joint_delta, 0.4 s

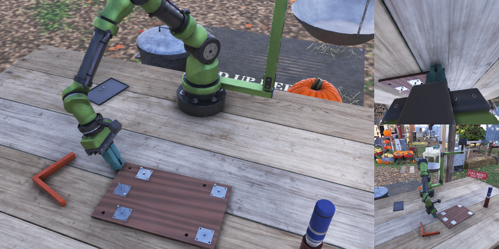R joints 35 39 9 103 2 61 31, 377 -117 777, -2 39 -92, -100 -4 0, 6. Camera 966 331 1502, -72 -29 -64, -36 93 -1

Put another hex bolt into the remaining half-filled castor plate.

R500502500500501499500504
